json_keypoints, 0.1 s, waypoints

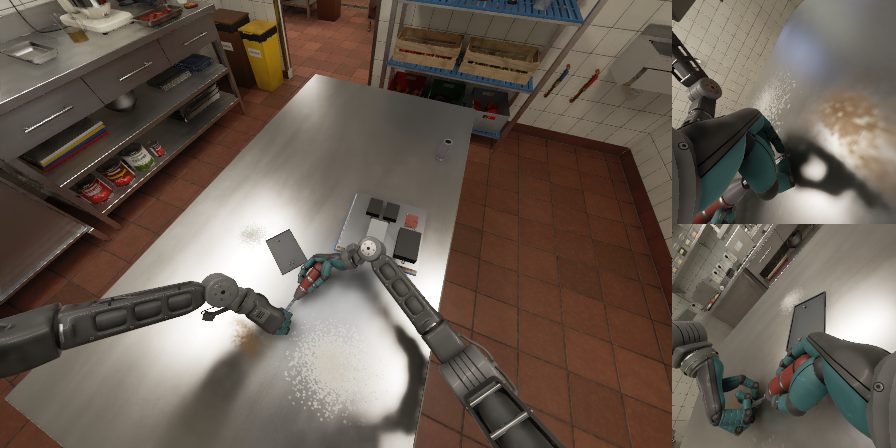R 429 90 808, -74 61 -29, 67 64 -37, 27, tips 14 24 124, 24 65 125, 6 67 125, -10 44 56. L 342 161 759, 24 -24 -94, 66 75 -2, 4, tips 17 -33 106, 18 -61 108, 6 -44 74, -10 -40 66. Base. Head 0 58. Camera 228 0 1477, 52 0 -85, 0 -100 0
{"right": {"points": [517.1, 16.6, 843.0, 412.8, 74.6, 816.3, 444.4, 104.6, 799.1], "thumb": [14.2, 24.1, 124.0], "index": [24.0, 65.1, 125.2], "middle": [5.8, 66.7, 125.2], "ring": [-10.2, 43.6, 55.9]}, "left": {"points": [312.3, 189.8, 872.2, 349.6, 170.4, 759.1, 333.8, 152.5, 759.5], "thumb": [17.4, -33.4, 106.4], "index": [18.0, -61.0, 107.7], "middle": [6.4, -43.5, 74.3], "ring": [-9.9, -40.2, 65.6]}, "base": [0.0, 0.0, 0.000], "head": [0.001, 1.019]}

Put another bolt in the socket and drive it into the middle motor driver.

{"right": {"points": [517.5, 16.6, 843.8, 418.1, 79.1, 814.5, 440.0, 99.9, 802.5], "thumb": [18.1, 54.1, 114.0], "index": [21.2, 51.3, 120.0], "middle": [6.3, 52.4, 120.1]}, "left": {"points": [312.2, 190.1, 873.1, 349.7, 170.9, 760.0, 333.6, 152.6, 760.4], "thumb": [17.4, -32.9, 106.2], "index": [18.0, -60.9, 107.4], "middle": [6.3, -43.7, 74.5], "ring": [-9.9, -40.2, 65.7]}, "head": [0.000, 1.030]}
